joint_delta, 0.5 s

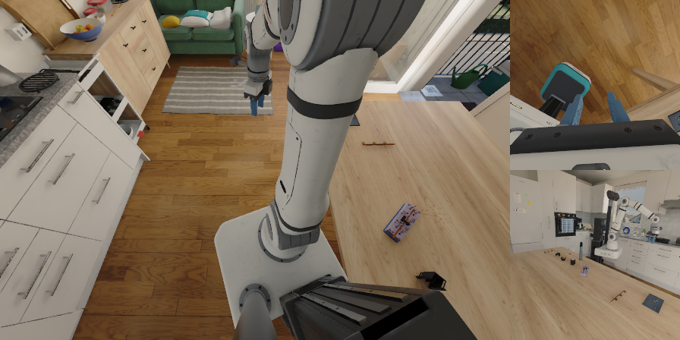R joints 9 8 114 0 58 -51, 481 -70 1061, 1 0 -100, 67 -74 1, 43. Torso joints 489. Base. Camera -14 126 1504, 48 -18 -86, -35 -94 0

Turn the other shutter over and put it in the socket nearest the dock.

R502501498499501498500 B461500505
